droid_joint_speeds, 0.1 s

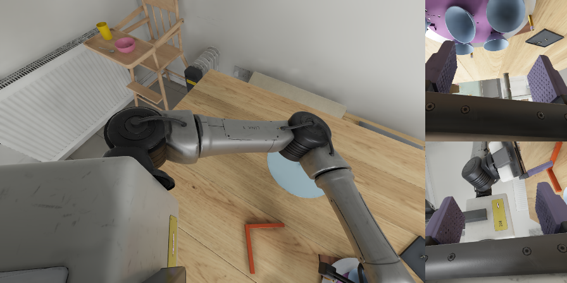R joints 49 38 -26 73 135 -95 17, 561 -260 260, -23 97 -8, 6 -7 -100, 88. L joints 77 9 -85 99 -130 85 45, 522 -88 152, 46 -16 -87, 65 73 21, 88. Torso joints 503. Base. Camera 165 66 635, 4 49 -87, 100 -8 0

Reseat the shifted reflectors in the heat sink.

[0.01, 0.00, 0.00, 0.01, 0.01, 0.00, 0.02, 0.06, 0.08, 0.02, -0.01, -0.01, -0.11, 0.02, 0.83, 0.06, -0.010, 0.000, 0.000, 0.00]
